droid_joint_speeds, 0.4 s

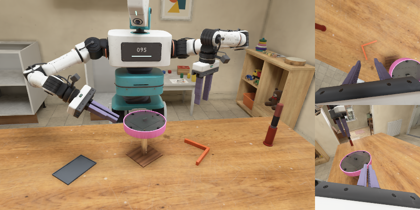R joints 44 61 -42 105 -63 56 -34, 488 -141 221, 22 85 -47, 87 -39 -29, 6. L joints 114 49 -98 103 108 -97 -90, 440 230 268, 0 0 -100, 59 -81 0, 52. Torso joints 337. Base. Camera 1258 -123 655, -88 17 -44, 17 98 4

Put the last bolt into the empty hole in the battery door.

[-0.48, -0.37, 0.32, -0.08, 0.39, -0.19, -1.18, 1.00, 0.00, 0.00, 0.00, 0.00, 0.00, 0.00, 0.00, 0.59, 0.000, 0.000, 0.000, 0.000]
